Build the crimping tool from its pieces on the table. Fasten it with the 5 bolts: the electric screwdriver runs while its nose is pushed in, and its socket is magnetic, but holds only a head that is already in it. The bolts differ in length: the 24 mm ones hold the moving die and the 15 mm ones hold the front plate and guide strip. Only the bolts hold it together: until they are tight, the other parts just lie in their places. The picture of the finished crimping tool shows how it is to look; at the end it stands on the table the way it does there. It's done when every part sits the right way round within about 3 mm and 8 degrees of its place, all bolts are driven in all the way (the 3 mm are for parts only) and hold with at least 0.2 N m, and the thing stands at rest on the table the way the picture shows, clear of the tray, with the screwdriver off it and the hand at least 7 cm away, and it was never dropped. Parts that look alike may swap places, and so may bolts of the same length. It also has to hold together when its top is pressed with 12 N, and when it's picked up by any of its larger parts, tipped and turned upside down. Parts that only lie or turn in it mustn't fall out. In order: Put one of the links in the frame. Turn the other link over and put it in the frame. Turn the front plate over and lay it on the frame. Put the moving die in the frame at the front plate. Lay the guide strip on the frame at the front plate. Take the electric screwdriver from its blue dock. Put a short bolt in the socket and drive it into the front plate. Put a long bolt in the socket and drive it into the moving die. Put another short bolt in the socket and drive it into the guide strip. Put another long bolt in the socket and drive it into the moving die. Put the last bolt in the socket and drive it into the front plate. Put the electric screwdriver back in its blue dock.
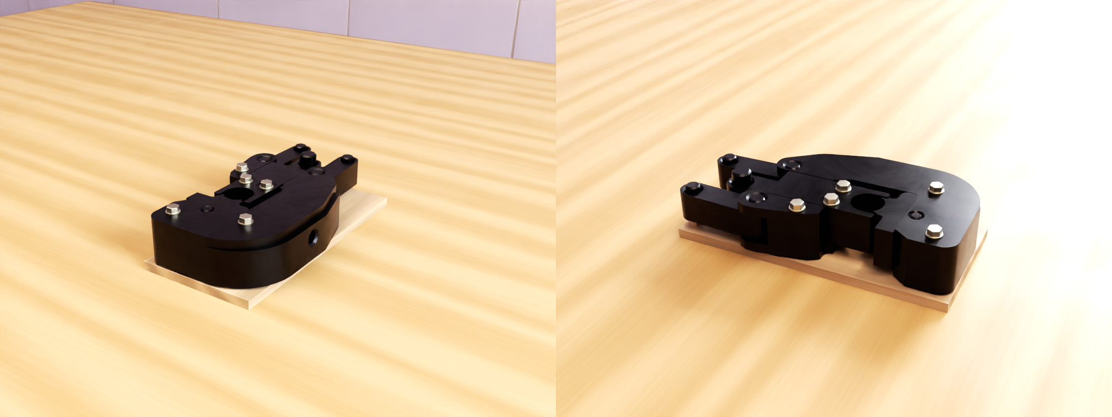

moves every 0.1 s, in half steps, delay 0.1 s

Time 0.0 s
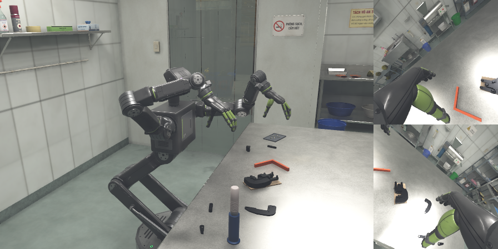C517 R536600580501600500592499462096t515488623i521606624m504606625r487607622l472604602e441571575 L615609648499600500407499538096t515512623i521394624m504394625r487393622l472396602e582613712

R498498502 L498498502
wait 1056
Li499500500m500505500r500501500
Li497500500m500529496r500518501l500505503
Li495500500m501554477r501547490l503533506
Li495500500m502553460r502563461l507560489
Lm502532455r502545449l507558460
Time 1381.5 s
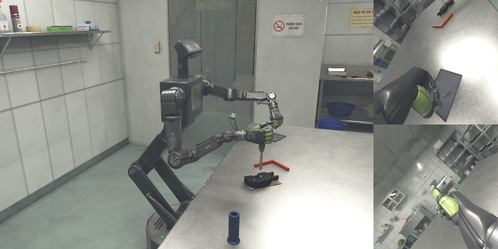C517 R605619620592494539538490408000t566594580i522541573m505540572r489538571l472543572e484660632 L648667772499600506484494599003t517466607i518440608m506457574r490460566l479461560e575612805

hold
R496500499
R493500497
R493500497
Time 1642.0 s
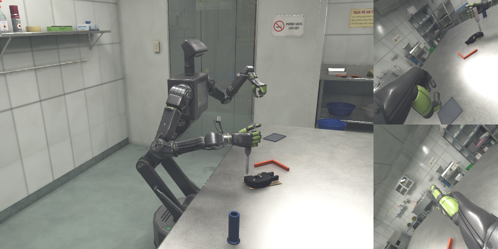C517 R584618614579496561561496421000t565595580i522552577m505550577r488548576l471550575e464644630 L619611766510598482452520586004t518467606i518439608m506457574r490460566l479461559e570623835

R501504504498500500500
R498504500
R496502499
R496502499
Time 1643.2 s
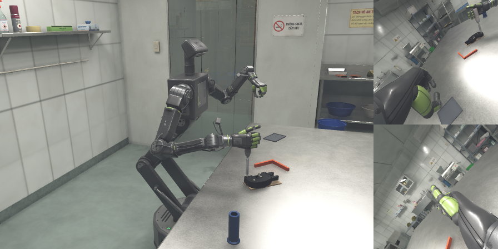C517 R583620614579496561561495421000t565595580i522552577m505550577r488548576l471550575e464646633 L619611766510598482452520586004t518467606i518439608m506457574r490460566l479461559e570623835

hold
R500500500
R502500502
R505498503
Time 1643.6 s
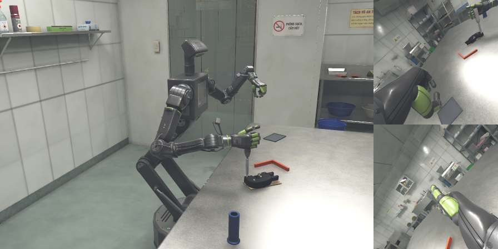C517 R583620614579496561561495421000t565595580i522552577m505550577r488548576l471550575e464646633 L619611766510598482452520586004t518467606i518439608m506457574r490460566l479461559e570623835

R505498503
hold
hold
hold
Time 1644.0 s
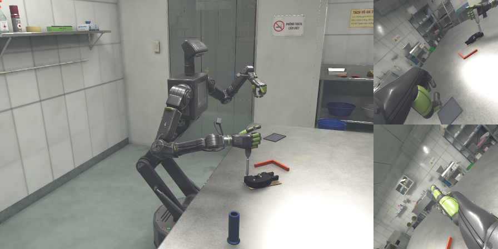C517 R584620615579497561561495421000t565595580i522552577m505550577r488548576l471550575e464646632 L619611766510598482452520586004t518467606i518439608m506457574r490460566l479461559e570623835

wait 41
R500500500
R500502500
R498502502
R498502502
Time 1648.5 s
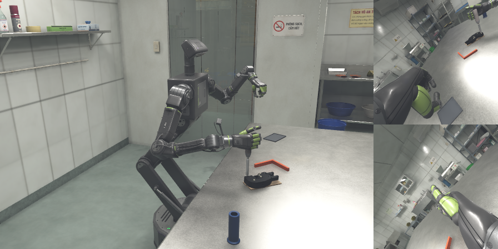C517 R584621615579497561561495421000t565595580i522552577m505550577r488548576l471550575e464646633 L619611766510598482452520586004t518467606i518439608m506457574r490460566l479461559e570623835

R498502500
R498502500
R498502500
hold
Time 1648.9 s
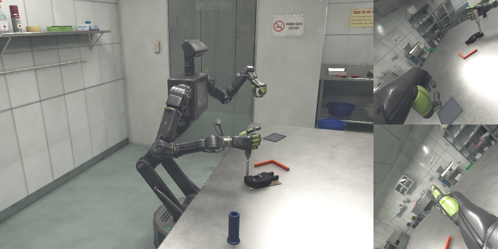C517 R584622615579497561561495421000t565595580i522552577m505550577r488548576l471550575e464647634 L619611766510598482452520586004t518467606i518439608m506457574r490460566l479461559e570623835

hold
hold
hold
hold
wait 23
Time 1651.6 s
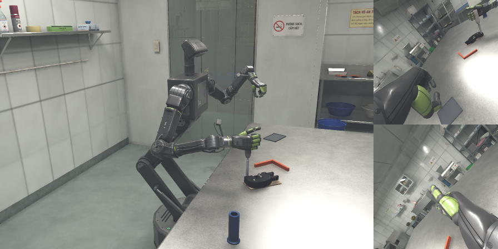C517 R584622615579497561561495421000t565595580i522552577m505550577r488548576l471550575e464647634 L619611766510598482452520586004t518467606i518439608m506457574r490460566l479461559e570623835

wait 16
Ri500500498r500500499l500499499
Rm500500498r500500498l500499498
hold
R500500500i500499498m500500498l500499498
Ri500499497m500499497r500499497
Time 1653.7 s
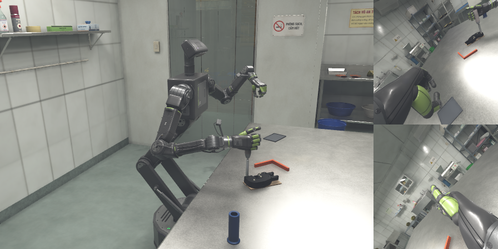C517 R584622615579497561561495421000t565595580i522551576m505550576r488548575l471549574e464647634 L619611766510598482452520586004t518467606i518439608m506457574r490460566l479461559e570623835

R498502500
R498504500502500498500i500499497
Rm500499497
R500506498i500499497r500499497
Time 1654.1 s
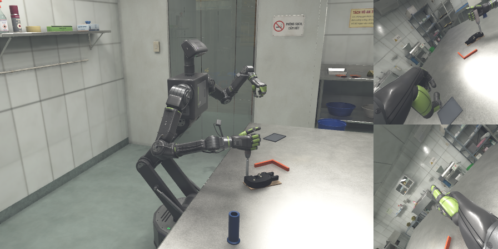C517 R584622615579496561561494421000t565595580i522550575m505549575r488547575l471548574e465647634 L619611766510598482452521586004t518467606i518439608m506457574r490460566l479461559e570623835

hold
R500506498m500499497l500499499
R500508498i500499497
hold
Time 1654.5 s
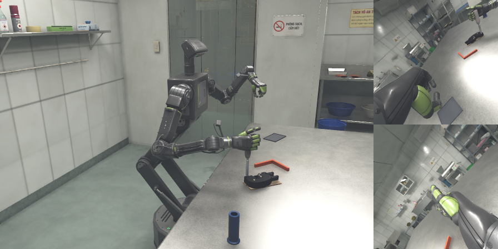C517 R584623615579496561561494421000t565595580i522550575m505548575r488547574l471548573e465648635 L619611766510598482452521586004t518467606i518439608m506457574r490460566l479461559e570623835

R498508500m500500496l500499498
R498510500
R500510498
R500510498
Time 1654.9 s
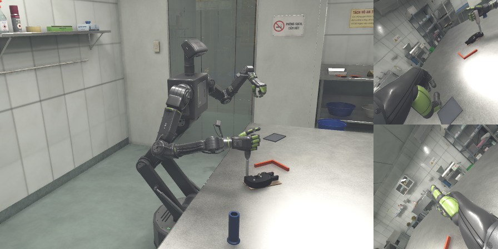C517 R584623615579496561561494421000t565595580i522549575m505548574r488547574l471547573e465648635 L619611766510598482452521586004t518467606i518439608m506457574r490460566l479461559e570623835

R500512498
R500512498
R500512498
R500514498
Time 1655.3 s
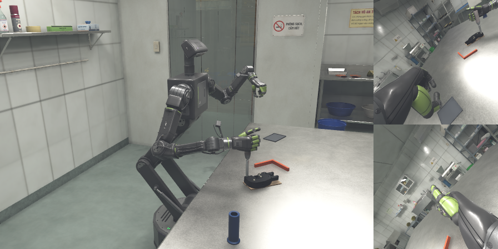C517 R584624615579497561561494421000t565595580i522549575m505548574r488547574l471547573e465648636 L619611766510598482452521586004t518467606i518439608m506457574r490460566l479461559e570623835

R500514498
R502516498
hold
R500516498
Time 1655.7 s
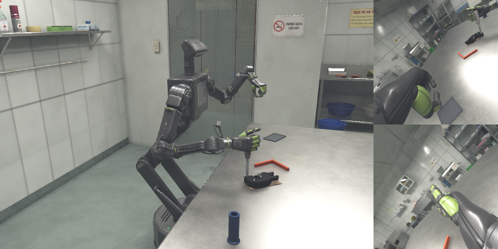C517 R584624615579497561561493421000t565595580i522549575m505548574r488547574l471547573e465649636 L619611766510598482452521586004t518467606i518439608m506457574r490460566l479461559e570623835

hold
hold
hold
hold
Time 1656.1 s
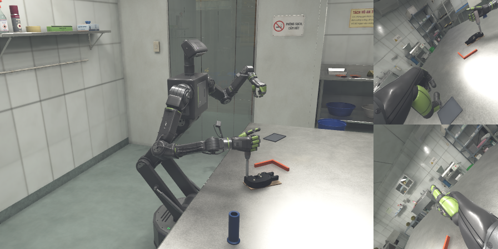C517 R584624615579497561561493421000t566595580i522549575m505548574r488547574l471547573e465648636 L619611766510598482452521586004t518467606i518439608m506457574r490460566l479461559e570623835

hold
hold
hold
hold
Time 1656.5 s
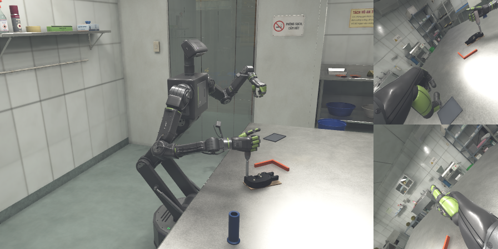C517 R584624615579497561561494421000t565595580i522549575m505548574r488547574l471547573e465649636 L619611766510598482452521586004t518467606i518439608m506457574r490460566l479461559e570623835

hold
hold
hold
hold
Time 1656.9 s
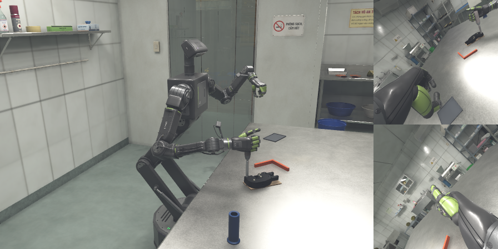C517 R584625615579497561561494421000t565595580i522549575m505548574r488547574l471547573e465649636 L619611766510598482452521586004t518467606i518439608m506457574r490460566l479461559e570623835

hold
hold
R499510496504502499500i500500496m500500496r500500497
Rl500499498
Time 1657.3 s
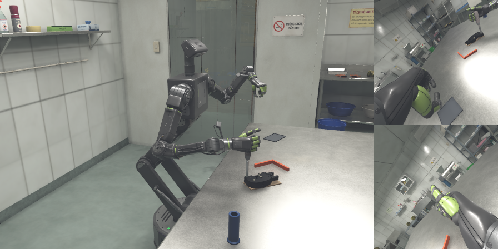C517 R584625615579497561561494421000t566595580i522549575m505548574r488546574l471547573e465649636 L619611766510598482452521586004t518467606i518439608m506457574r490460566l479461559e570623835

hold
hold
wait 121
R500506498
R500496498i500500497m500500497
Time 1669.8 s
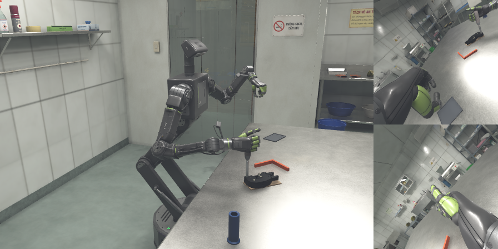C517 R584625615579497561561494421000t566595580i522548574m505547574r488546574l471546573e465649636 L619611766510598482452521586004t518467606i518439608m506457574r490460566l479461559e570623835

R498486498502500502500r500500498
R498476498i500500498
R497460486500502498500
R492448465500506500500l500500499
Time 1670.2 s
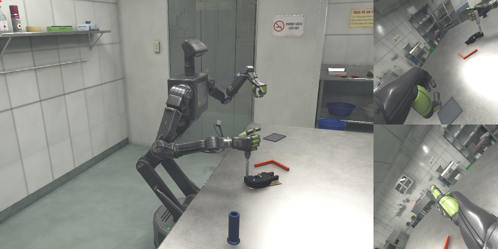C517 R584621615579496561561495421000t565595580i522548574m505547574r488546574l471546573e464646632 L619611766510598482452520586004t518467606i518439608m506457574r490460566l479461559e570623835

R489448441500510502500m500500498
R486454419500512502500
R487458407498514500500
R490460400498514500500
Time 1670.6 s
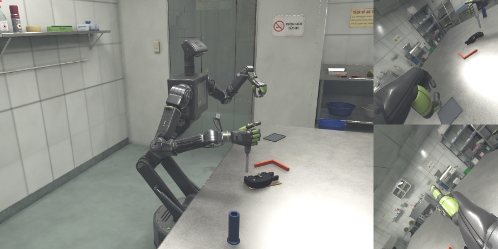C517 R582612603583496556556495417000t565595580i522548575m505547574r488546574l471546573e464641626 L619611766510598482452520586004t518467606i518439608m506457574r490460566l479461559e570623835

R490460400498514500500
R488464402500514500500e515470466
R487468405500516502500
R486468411500514502500
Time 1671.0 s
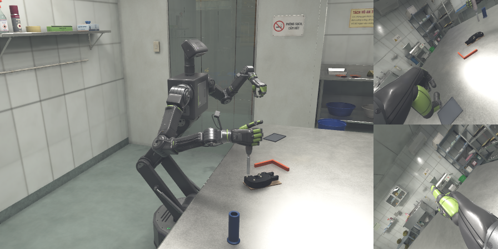C517 R581604581588496548547495412000t565595580i522548575m505547574r488546574l471546573e468636619 L619611766510598482452520586004t518467606i518439608m506457574r490460566l479461559e570623835

R489470423498512500500
R491476441498510500500
R494484464500508502500
R495490487
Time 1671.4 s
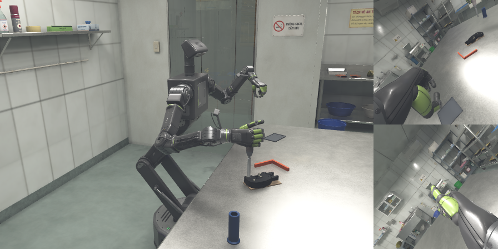C517 R578598562592496539539495408000t565595580i522548575m505547574r488546574l471546573e473630613 L619611766510598482452520586004t518467606i518439608m506457574r490460566l479461559e570623835

hold
R498496502
hold
hold
hold
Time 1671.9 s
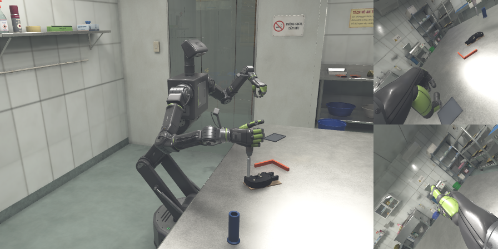C517 R578598561592497538538496408000t565595580i522548575m505547574r488546574l471546573e473629613 L619611766510598482452520586004t518467606i518439608m506457574r490460566l479461559e570623835

B500495500
B500485500
B499473500
B498463500
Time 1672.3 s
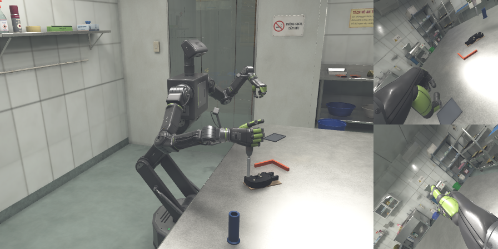C517 R577597557592497538538495408000t565595580i522548575m505547574r488546574l471546573e470629608 L617612762509598481452521585004t518467606i518439608m506457574r490460566l479461559e568623829

L493494489502500500500 B498454500
B499447500
B499443500
B498441500
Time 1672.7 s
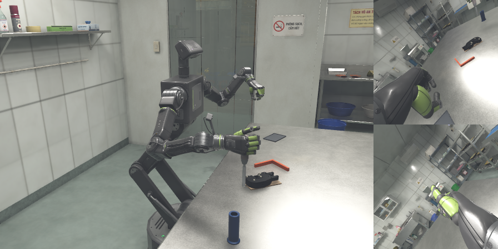C517 R567598535592496538538496408000t565595580i522548575m505547574r488546574l471546573e462629587 L608611740509598482452520586004t518467606i518439608m506457574r490460566l479461559e559622809

B498441500
B498444500
B498450500
B498458500
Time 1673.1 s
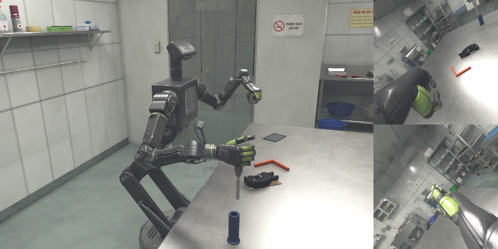C517 R558598512592496538538496408000t565595580i522548575m505547574r488546574l471546573e453629565 L599611717509598483452520586004t518467606i518439608m506457574r490460566l479461559e550623787

B499467500
B500477500
B500489500
hold
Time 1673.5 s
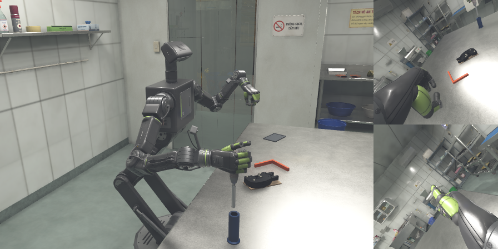C517 R554598502592496538538496408000t565595580i522548575m505547574r488546574l471546573e448629555 L595611707509598483452520586004t518467606i518439608m506457574r490460566l479461559e546623777

hold
hold
L496496499
hold
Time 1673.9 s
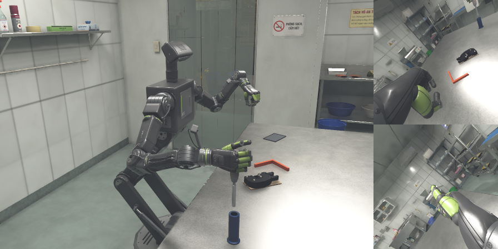C517 R554598504592497538538496408000t565595580i522548575m505547574r488546574l471546573e449629556 L595611708509598482452520586004t518467606i518439608m506457574r490460566l479461559e546623777

hold
hold
hold
hold
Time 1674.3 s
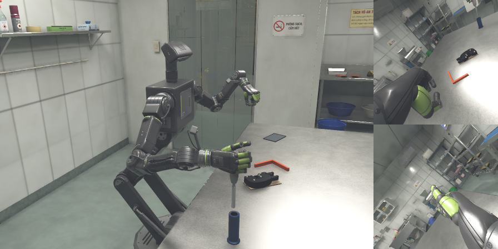C517 R554598503592497538538496408000t565595580i522548575m505547574r488546574l471546573e449629556 L595611708509598482452520586004t518467606i518439608m506457574r490460566l479461559e546622777

hold
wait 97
R498500502
R503516503
R505534503
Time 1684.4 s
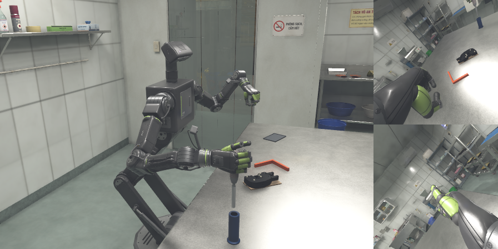C517 R554598503592497538538496408000t565595580i522548575m505547574r488546574l471546573e449630556 L595611708509598482452520586004t518467606i518439608m506457574r490460566l479461559e546623777

R503548503
R498556502
R498562502498500502500
R498562502
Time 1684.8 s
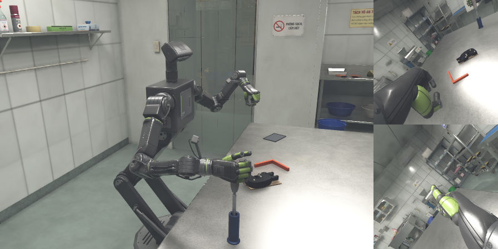C517 R555610503592497538538496408000t565595580i522548575m505547574r488546574l471546573e452638561 L595611708509598482452520586004t518467606i518439608m506457574r490460566l479461559e546623777

R500558500
R500554502
R498542502
R498532502
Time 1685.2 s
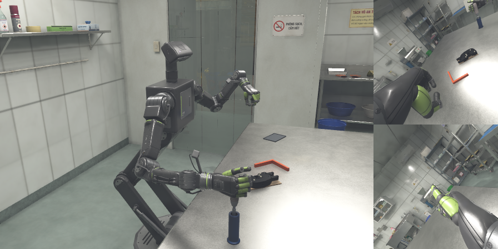C517 R555624503592497538538496408000t565595580i522548575m505547574r488546574l471546573e456643566 L595611708509598482452520586004t518467606i518439608m506457574r490460566l479461559e546623777

R498524500
R498522502
R498512502
hold
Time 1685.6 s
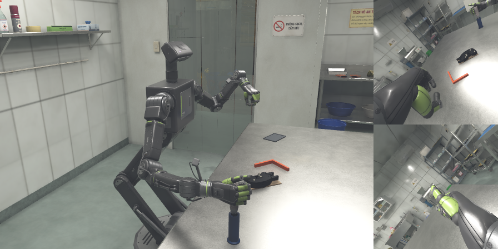C517 R555630503592497538538496408000t565595580i522548575m505547574r488546574l471546573e458645568 L595611708509598482452520586004t518467606i518439608m506457574r490460566l479461559e546623777

hold
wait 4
R498502502
R498506502
R498506502
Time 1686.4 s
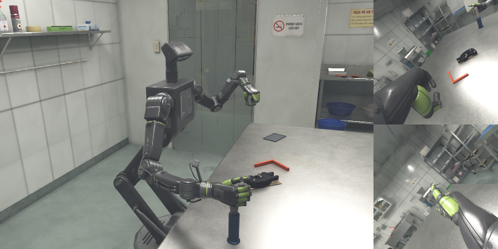C517 R555630504592498538538496408000t565595580i522548575m505547574r488546574l471546573e458645568 L595611708509598482452520586004t518467606i518439608m506457574r490460566l479461559e546623777

R498506502
R498508502
R498496502
hold
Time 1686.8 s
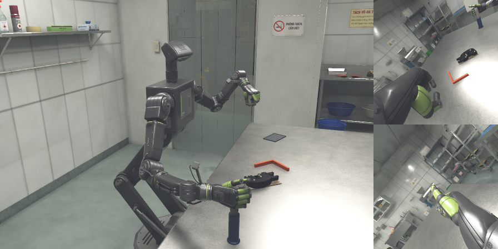C517 R555632503592498538538495408000t565595580i522548574m505547574r488546574l471546573e459646569 L595611708509598482452520586004t518467606i518439608m506457574r490460566l479461559e546623777

hold
hold
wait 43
R498496502500500500500t499501500i500500498
Rt498502499i500500507m500500501r500500499
